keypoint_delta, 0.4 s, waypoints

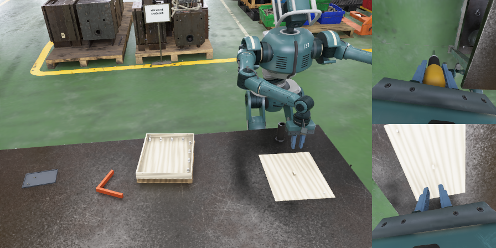R 453 894 1158, 0 100 0, -100 0 -5, 24. L 946 829 1249, -1 100 -1, -100 -1 9, 36. Base. Camera 1035, -2 55 84, 100 4 0

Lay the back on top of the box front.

R500524500501501500501501500 L500523500536501497465500504 B500500500
